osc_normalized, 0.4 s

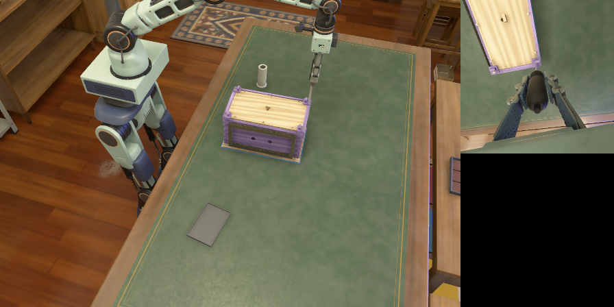R 669 178 1064, 0 0 -100, -13 99 0, 30. Base. Camera 738 -1001 2000, -20 60 -77, 95 31 -1

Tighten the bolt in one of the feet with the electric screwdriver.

[-0.005, 0.004, -0.007, 0.000, 0.000, 0.000, 1.00, 0.000, 0.000, 0.000]
